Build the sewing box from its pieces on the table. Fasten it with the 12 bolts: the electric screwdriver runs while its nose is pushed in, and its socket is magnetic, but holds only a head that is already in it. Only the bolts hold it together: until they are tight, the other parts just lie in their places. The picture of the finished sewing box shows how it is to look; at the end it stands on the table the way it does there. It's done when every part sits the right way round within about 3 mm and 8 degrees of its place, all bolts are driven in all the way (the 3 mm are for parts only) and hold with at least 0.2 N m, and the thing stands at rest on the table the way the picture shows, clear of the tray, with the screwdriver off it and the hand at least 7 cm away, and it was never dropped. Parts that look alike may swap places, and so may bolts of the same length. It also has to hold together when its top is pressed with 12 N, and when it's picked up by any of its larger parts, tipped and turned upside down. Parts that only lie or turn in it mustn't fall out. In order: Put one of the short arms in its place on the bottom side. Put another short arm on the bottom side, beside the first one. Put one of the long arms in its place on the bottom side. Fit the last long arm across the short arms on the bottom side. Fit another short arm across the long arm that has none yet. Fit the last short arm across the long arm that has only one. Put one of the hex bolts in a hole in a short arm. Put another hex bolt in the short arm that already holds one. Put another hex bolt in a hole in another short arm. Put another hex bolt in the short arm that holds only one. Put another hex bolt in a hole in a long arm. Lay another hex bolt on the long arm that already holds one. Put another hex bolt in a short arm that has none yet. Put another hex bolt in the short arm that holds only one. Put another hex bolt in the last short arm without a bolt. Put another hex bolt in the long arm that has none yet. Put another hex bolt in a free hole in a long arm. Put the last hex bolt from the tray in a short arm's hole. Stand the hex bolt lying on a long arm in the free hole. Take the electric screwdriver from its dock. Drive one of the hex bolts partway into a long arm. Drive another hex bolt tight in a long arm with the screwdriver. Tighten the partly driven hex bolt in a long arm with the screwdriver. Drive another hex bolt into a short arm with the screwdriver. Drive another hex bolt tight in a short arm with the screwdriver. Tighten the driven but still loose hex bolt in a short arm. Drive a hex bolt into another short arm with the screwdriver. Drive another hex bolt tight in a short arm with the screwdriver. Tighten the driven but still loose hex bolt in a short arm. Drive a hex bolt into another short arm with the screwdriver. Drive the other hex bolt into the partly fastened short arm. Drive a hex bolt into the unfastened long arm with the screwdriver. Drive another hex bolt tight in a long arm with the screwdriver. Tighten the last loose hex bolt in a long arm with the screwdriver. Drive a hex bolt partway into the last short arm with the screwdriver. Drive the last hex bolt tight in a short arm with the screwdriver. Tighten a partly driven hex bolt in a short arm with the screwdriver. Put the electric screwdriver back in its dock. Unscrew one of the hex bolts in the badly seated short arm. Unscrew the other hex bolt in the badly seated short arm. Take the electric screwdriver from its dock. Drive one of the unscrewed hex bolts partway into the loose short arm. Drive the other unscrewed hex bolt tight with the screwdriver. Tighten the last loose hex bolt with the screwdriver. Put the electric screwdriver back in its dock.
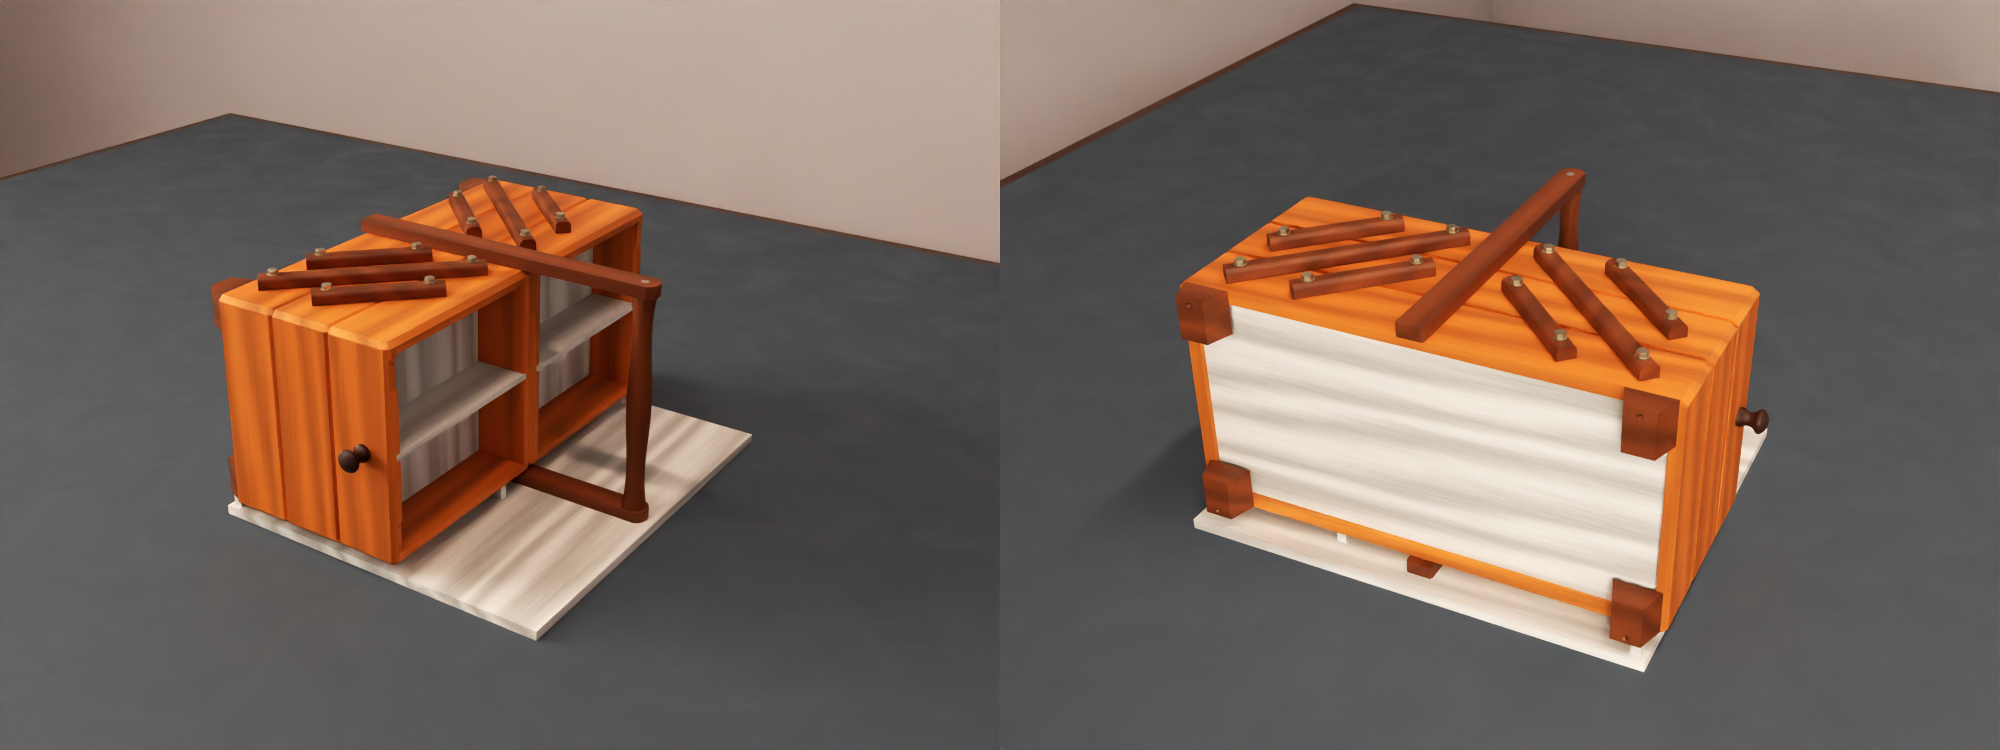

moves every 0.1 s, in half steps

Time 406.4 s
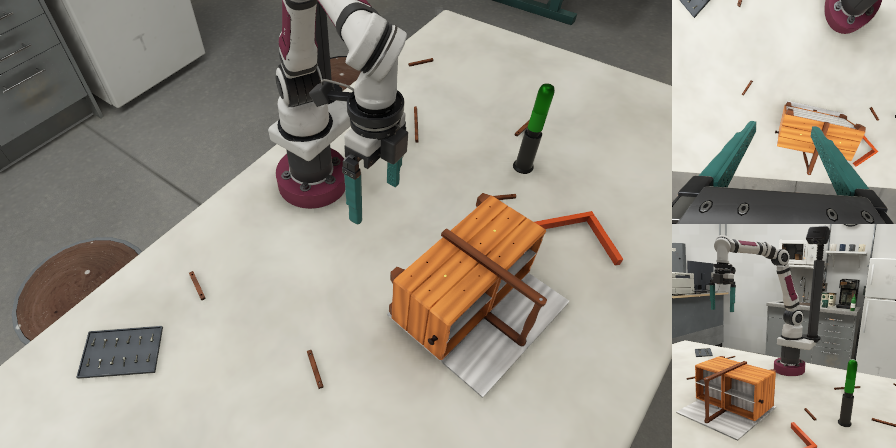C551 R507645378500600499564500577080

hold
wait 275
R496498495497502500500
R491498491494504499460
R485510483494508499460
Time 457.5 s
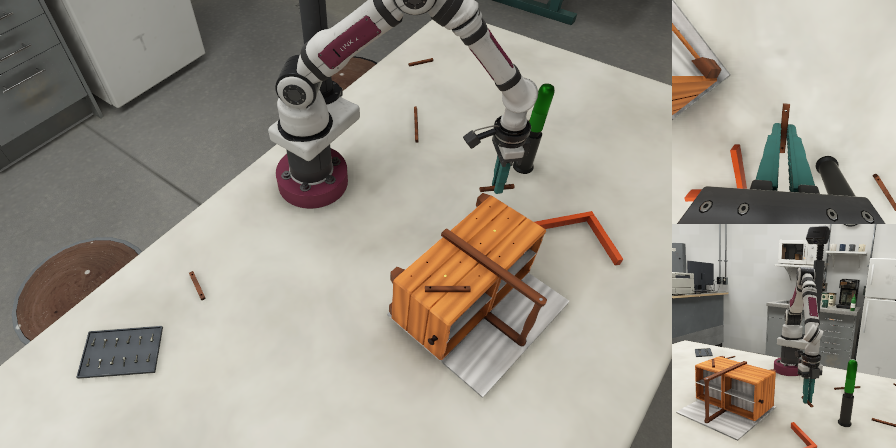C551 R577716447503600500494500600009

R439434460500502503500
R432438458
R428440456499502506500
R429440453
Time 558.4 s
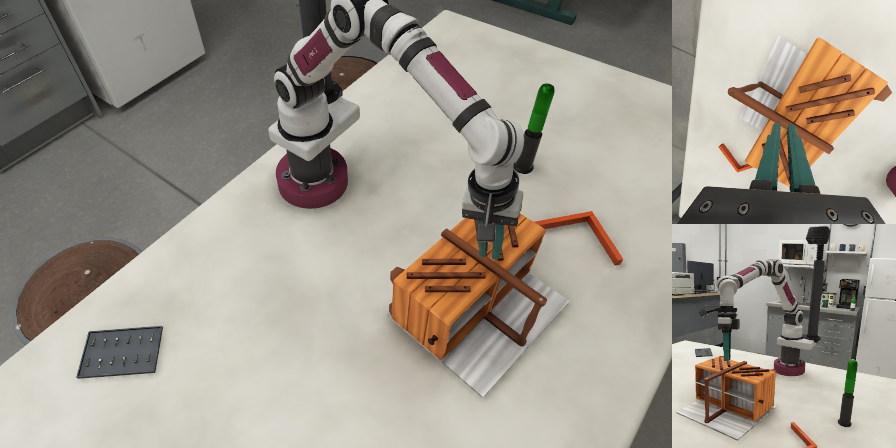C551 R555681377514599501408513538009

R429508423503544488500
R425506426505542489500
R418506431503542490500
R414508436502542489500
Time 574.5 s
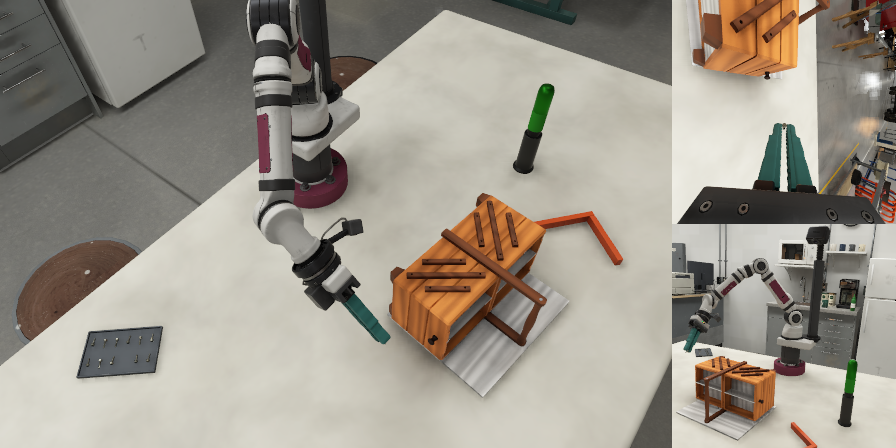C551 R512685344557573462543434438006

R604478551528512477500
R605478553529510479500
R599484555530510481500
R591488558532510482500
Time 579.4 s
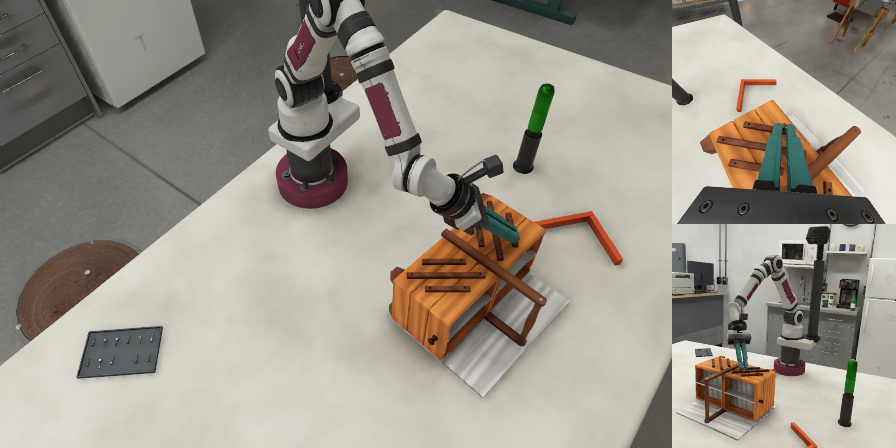C551 R569685390573569503504499400006

R502506499499500498500
R500506500
hold
hold
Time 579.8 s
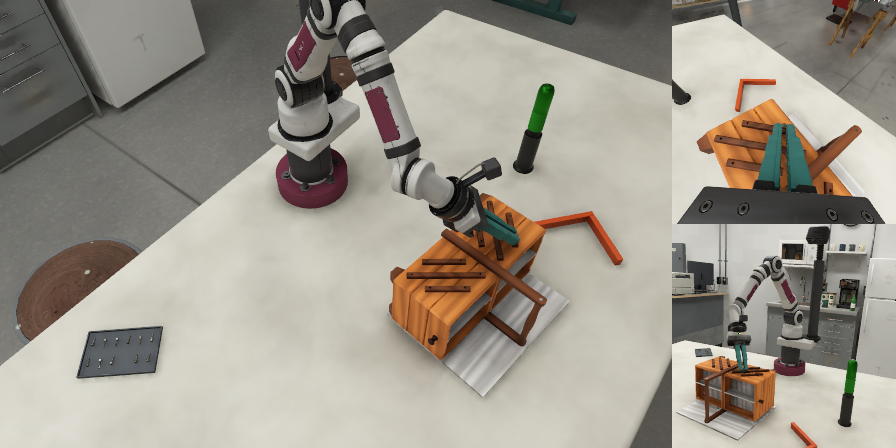C551 R569686390573568502504499400006

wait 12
R502498499503500500500
R502498499506500501500
hold
hold
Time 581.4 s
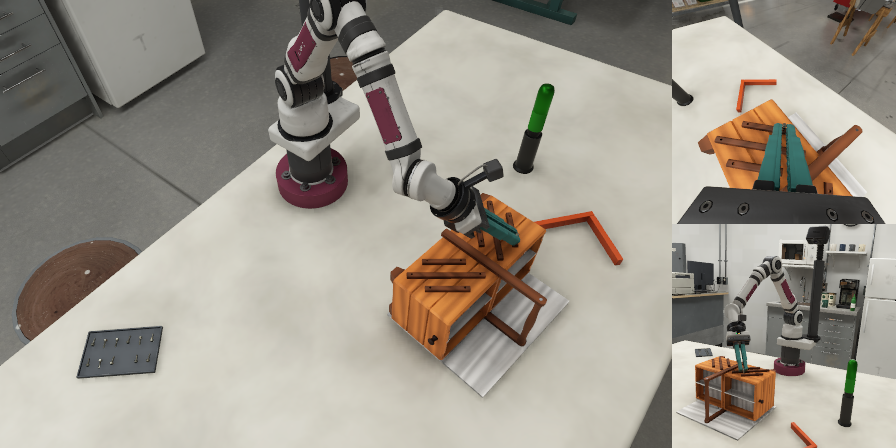C551 R569686389573568504504501400006

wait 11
R500502500
R500506500
R500510500
R500510500500500503500
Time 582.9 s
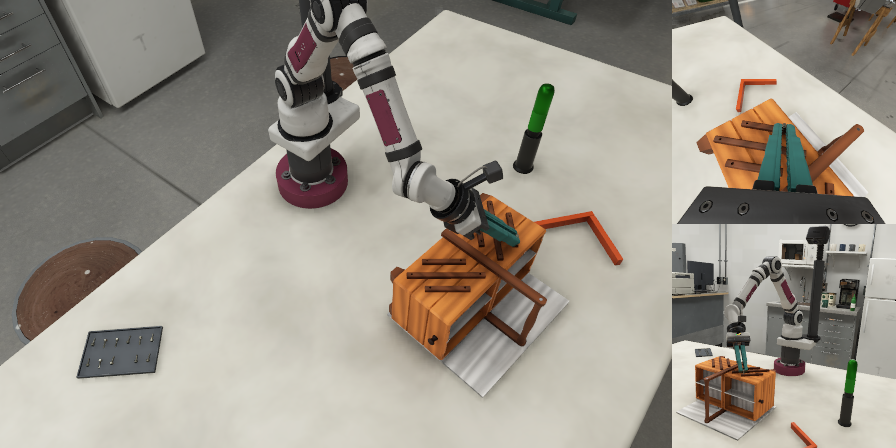C551 R569687389573568504504501400006

R498506501499500506500
R498504501499500506500
R500504500
hold
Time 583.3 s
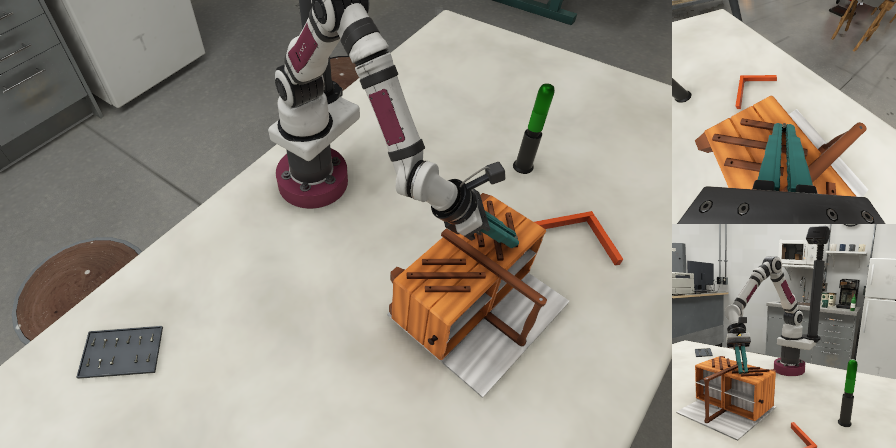C551 R569688390571571504504501400006

hold
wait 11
R500500500500500500504
hold
hold
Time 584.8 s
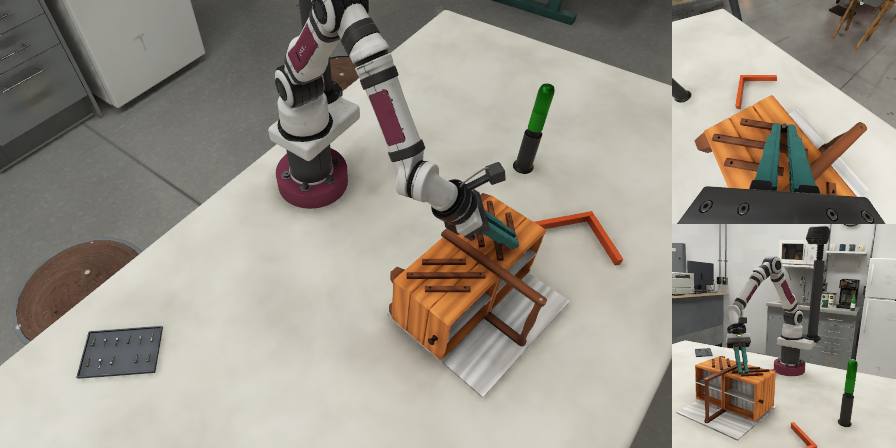C551 R569688390571571504504501400010

hold
hold
hold
hold
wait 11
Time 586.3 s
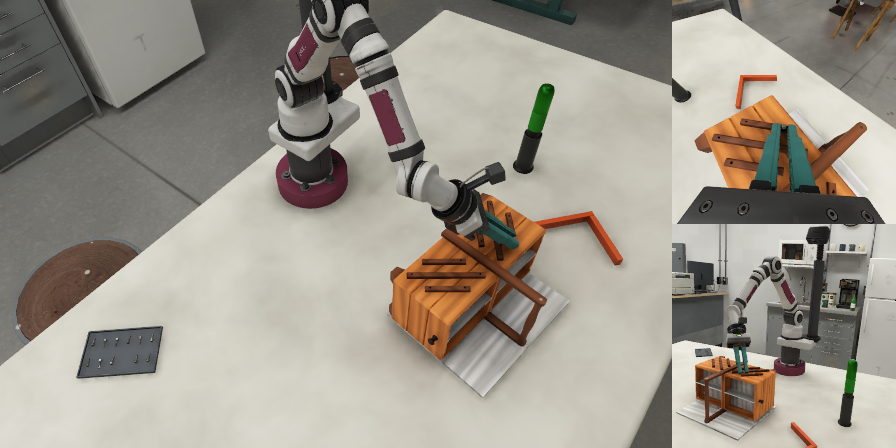C551 R569688390571571504504501400010

hold
hold
hold
hold
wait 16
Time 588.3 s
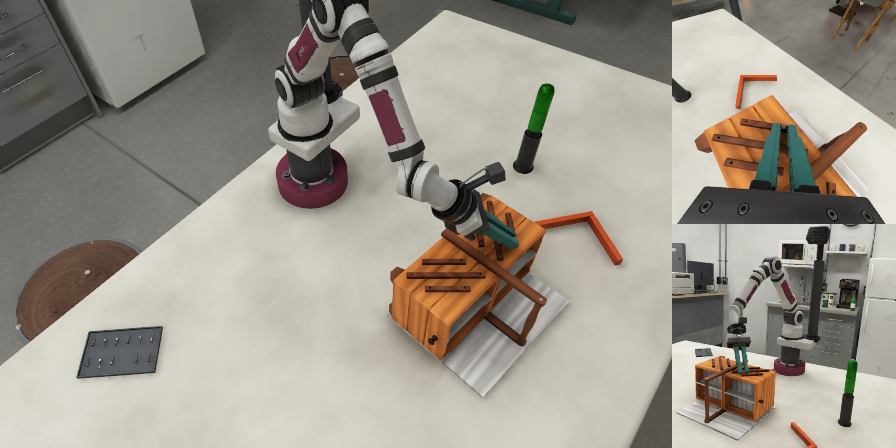C551 R569688390571571504504501400010

hold
hold
hold
hold
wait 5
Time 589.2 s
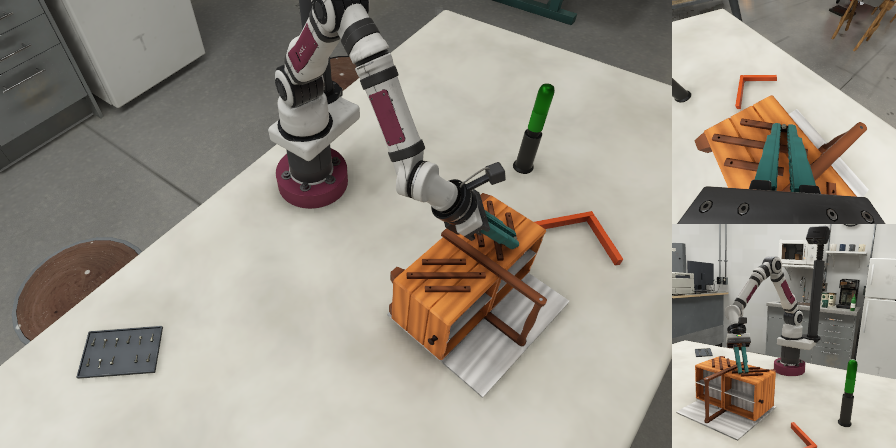C551 R569688390571571504504501400010

hold
hold
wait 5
R500498500
R500496500
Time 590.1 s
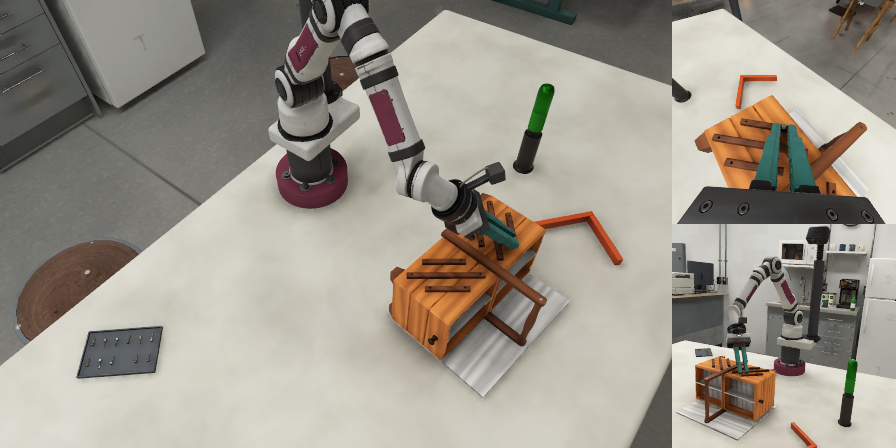C551 R569688390571571504504501400010

R500490500
R499484498
R494478492497500500500
R486470481489498498500
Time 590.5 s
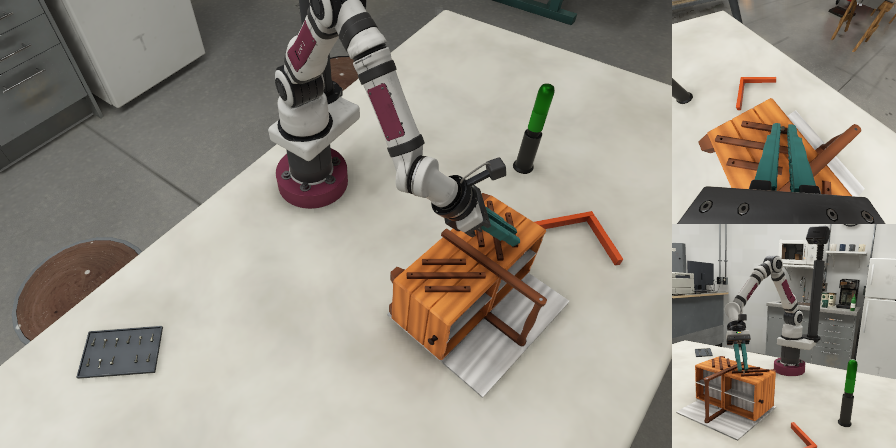C551 R569685389571570503504500400010

R471468467482496498500
R458474452473494500500
R444482439467494502500
R434492432462492505500
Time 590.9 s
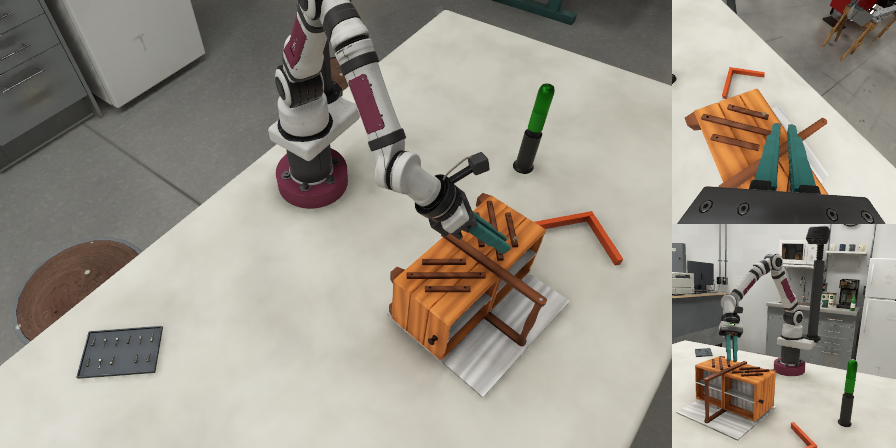C551 R560679379571570493508481402010

R425500431461492508500
R421504431463492510500
R419508435465492513500
R417510439465492516500
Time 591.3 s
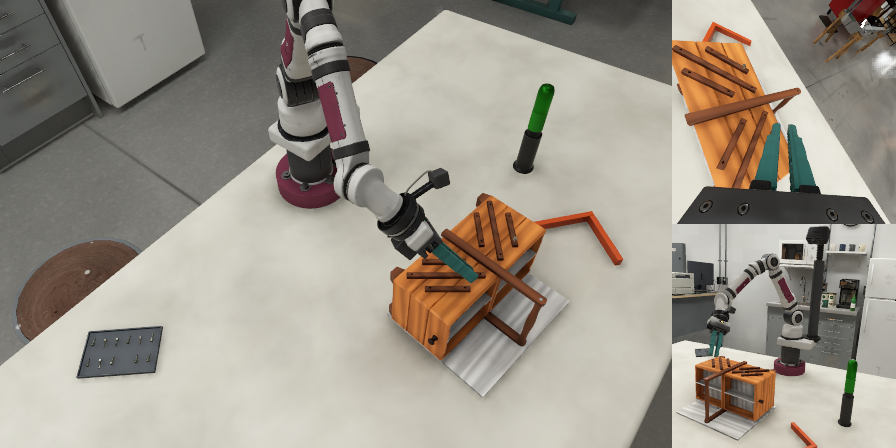C551 R546679367569570480516459410010

R415510443466492517500
R410514444467492519500
R404516446470492519500
R400516451471490521500
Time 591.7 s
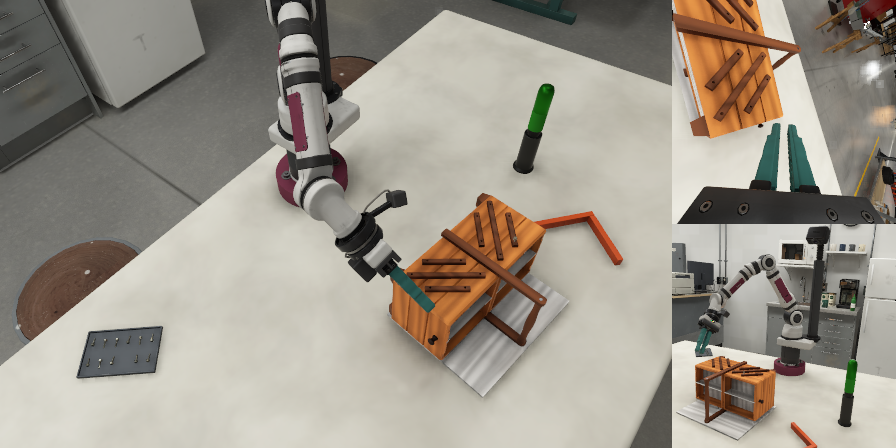C551 R525682353561571466529440426010

R397516456472490523500
R396516459473492524500
R395516465473492524500
R396518472474490526500
